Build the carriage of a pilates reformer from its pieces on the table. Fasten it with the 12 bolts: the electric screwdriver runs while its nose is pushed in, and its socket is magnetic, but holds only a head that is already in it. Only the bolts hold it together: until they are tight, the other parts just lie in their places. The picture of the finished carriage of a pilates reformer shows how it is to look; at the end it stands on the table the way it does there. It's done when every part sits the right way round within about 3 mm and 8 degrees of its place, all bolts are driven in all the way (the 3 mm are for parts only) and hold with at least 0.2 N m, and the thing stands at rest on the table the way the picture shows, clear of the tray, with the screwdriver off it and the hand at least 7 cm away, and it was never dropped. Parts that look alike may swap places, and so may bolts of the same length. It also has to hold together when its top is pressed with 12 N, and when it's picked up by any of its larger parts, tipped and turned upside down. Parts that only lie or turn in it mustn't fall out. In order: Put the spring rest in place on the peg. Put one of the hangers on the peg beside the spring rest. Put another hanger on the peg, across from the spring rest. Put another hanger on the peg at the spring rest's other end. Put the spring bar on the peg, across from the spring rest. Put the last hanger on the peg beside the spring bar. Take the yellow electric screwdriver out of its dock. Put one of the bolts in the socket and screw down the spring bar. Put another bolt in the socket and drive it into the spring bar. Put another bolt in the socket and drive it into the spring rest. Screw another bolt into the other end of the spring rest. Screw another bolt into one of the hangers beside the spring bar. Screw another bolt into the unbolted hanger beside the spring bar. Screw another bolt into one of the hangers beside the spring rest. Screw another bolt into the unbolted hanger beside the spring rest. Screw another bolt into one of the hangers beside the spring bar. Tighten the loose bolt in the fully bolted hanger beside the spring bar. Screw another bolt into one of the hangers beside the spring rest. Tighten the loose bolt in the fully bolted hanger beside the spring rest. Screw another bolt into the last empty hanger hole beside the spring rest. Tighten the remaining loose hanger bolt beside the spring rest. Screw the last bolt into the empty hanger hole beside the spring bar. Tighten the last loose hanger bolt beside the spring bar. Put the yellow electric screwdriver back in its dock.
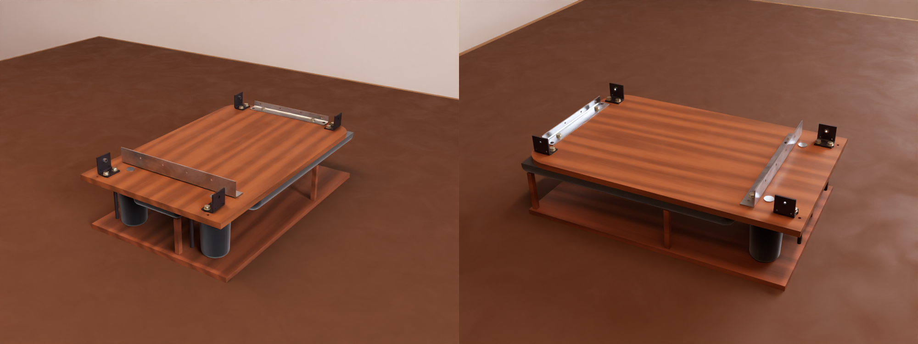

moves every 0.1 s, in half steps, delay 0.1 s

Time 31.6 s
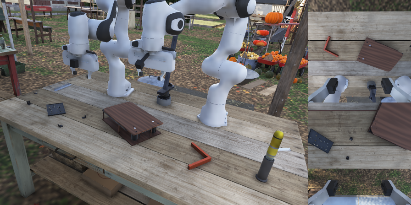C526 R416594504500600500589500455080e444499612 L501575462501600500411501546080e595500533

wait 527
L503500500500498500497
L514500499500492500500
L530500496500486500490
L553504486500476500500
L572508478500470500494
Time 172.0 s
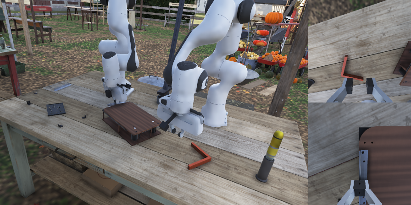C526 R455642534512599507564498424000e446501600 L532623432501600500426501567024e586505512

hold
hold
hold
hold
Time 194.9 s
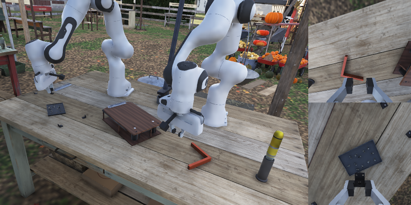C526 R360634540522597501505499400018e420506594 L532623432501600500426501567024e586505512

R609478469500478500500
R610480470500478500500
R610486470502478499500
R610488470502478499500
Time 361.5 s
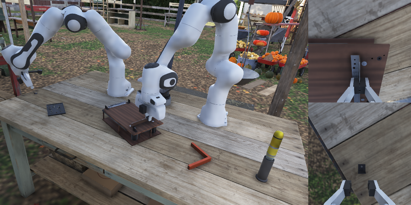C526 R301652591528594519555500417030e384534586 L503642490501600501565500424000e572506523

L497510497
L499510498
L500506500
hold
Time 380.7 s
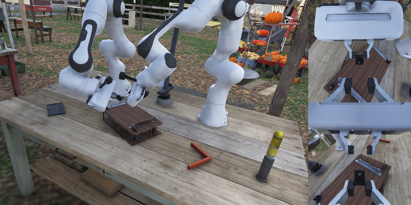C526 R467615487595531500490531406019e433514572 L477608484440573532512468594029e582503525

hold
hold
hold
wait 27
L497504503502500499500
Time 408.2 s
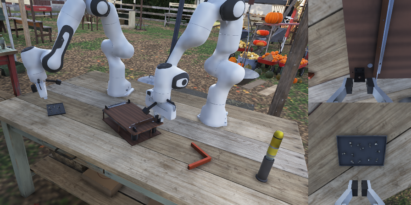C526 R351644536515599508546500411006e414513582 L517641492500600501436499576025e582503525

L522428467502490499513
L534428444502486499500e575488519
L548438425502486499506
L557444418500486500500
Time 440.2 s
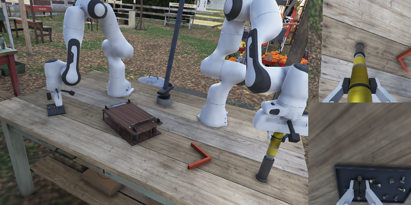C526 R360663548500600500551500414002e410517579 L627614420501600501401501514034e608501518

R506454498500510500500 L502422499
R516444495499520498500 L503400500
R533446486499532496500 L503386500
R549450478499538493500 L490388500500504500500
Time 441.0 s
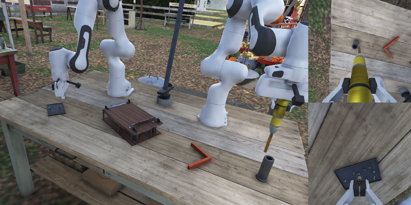C526 R376644541506600496514496401002e425505592 L618580420501600500403501525034e617500536

R578474466495528481500 L388478508500522500500
R578476466495526478500 L387482509501520502500
R578478466494524477500 L385484511501520502500
R578478463494522474500 L385484513500520500500
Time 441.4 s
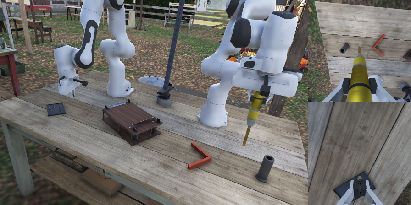C526 R392639534518598491492492401002e431503598 L595576422501600500408501540034e617500537

R578478463493520472500 L387484519500520500500
R579478461492518471500 L392486526500520500500
R579478461492516468500 L393488530501520502500
R579480461491514466500 L391488534501520502500
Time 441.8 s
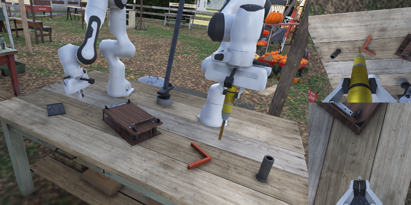C526 R409634526535592482475490404002e434501601 L571573426502600500415501553034e614500536

R581482463490514465500 L395488539500520500500
R579484464488512463500 L397486542500520500500
R578484463490510462500 L399488543498520501500
R575484462489508460500 L398490549500520500500
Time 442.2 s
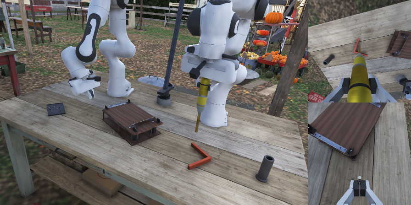C526 R426630519554579472463492407002e436501601 L548571434501600500424501565034e611500535

R575484465487506459500 L400494555501520502500
R573486467484506459500 L404494560501520502500
R573486467484504459500 L409494563500520500500
R570486466484504459500 L412494569500520500500
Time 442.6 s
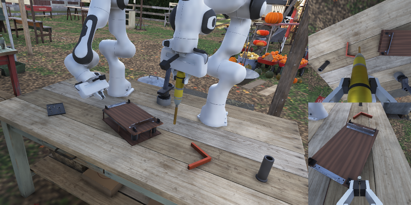C526 R442627512572558463457496410002e436502596 L528570445501600500434501575034e607499534

R566488467483502457500 L413494573500520500500
R562490468482502458500 L415494576501520502500
R557490472481502461500 L416494581501520502500
R552490476484502464500e497526446 L419496584500520500500
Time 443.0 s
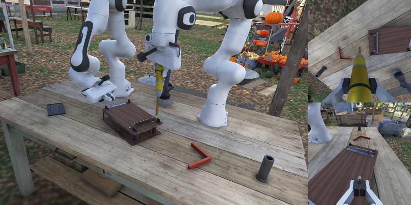C526 R456624505585530457455499411002e435506587 L509569461501600500446501584034e603499534

R545494476484502467500 L420496585500520500500
R542496479483500470500 L421496584500520500500
R538498480487500474500 L425492586501520502500
R535498480492502483500 L429492583501520502500
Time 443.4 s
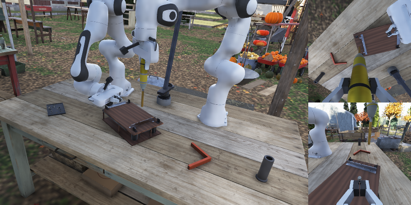C526 R466623501589506455455500411002e434511576 L492569479502600499459501591034e598499533

R533500481 L434492577500520503500
R532500482499500498500 L442496565500518500500
R527502486 L454496545500516500500
R518502491 L467498526500510500500
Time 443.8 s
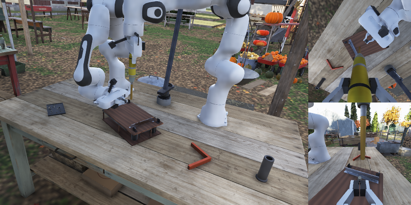C526 R473623497589500455455500411002e435514572 L478568494501600499472501596034e592500533

R511500494 L483498511
L495498504501502502500
R500500500
L502498499
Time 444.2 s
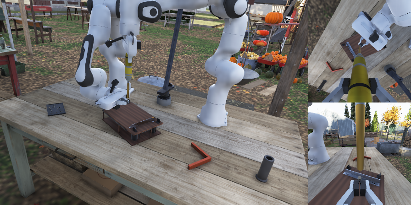C526 R475623496589500455455500411002e436514571 L475568496501600500476501597034e589500532

hold
hold
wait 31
R500500500500500500509
R505494496
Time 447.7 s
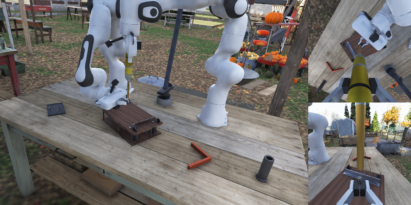C526 R475623496589500455455500411002e436514571 L475568496501600499476501597034e589500532

R508486491500500500509
R508482491500500500509
R503486497500500500509
R501490502500500500509
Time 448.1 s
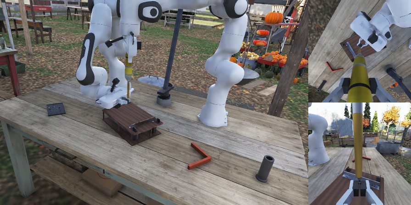C526 R476620495589500455455500411002e437513572 L475568496501600500476501597034e589500532

R500492500
R500494500
R498492501500500500509
hold
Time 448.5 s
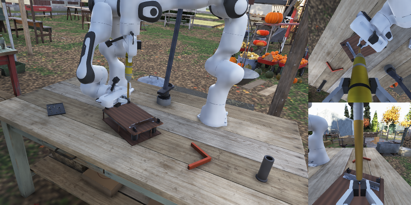C526 R476619495589500455455500411003e437512574 L475567496501600500476501597034e589500532

R500496500497500500509
hold
R500498500
hold
R500498500500500500490
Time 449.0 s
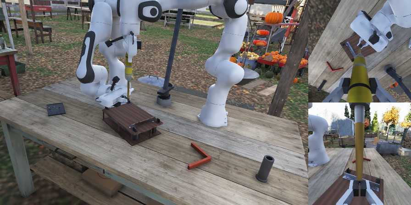C526 R476618495589500455455499411003e437512574 L475567496501600500476501597034e589500532

R498502501
R497504503
R497504503
hold
R500500500
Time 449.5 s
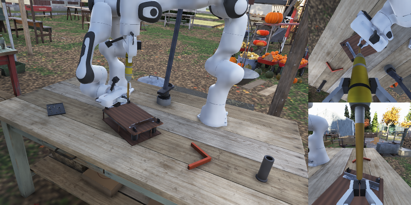C526 R475619495589500455455499411002e436512574 L475568496501600500476501597034e589500532

R500498500
R499494498
R499492498
R500490500
R500488500
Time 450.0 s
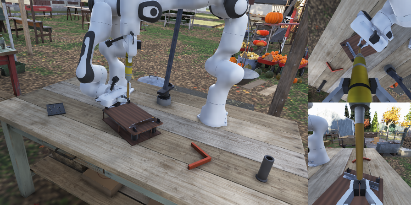C526 R475618495589500455455499411002e437512575 L475567496500600499476501597034e589500532

hold
hold
hold
hold
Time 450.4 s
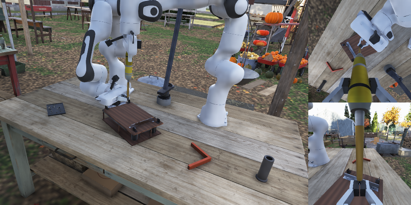C526 R475617495589500455455499411002e437511576 L475567496500600499475501597034e589500532

R500500500
R500502500
R500502500
hold
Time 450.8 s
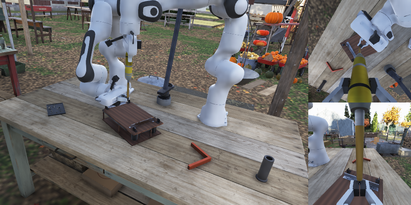C526 R475617495589500455455499411002e437512575 L475567496500600499475501597034e589500532

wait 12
R500500500
R500502500502500499514
R500502500502500499508
R500500500500500500500
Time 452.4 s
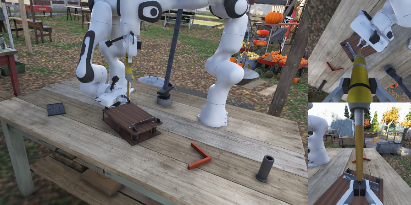C526 R475618495589500455455500411007e437512575 L475567496501600500476501597034e589500532

hold
hold
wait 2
R493500503
R483502508
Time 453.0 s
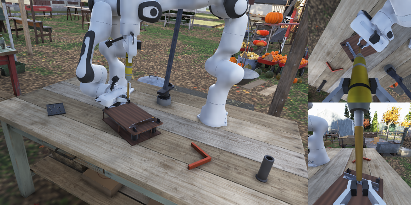C526 R475618495589500455455499411009e437512575 L475567496501600499476501597034e589500532

R473506514
R473510517
R480508511
hold
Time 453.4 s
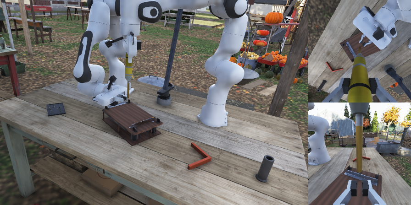C526 R471619498589500454454500411009e435512575 L475568496501600500476501597034e589500532

hold
hold
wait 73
R497500503
R486500509503500503500
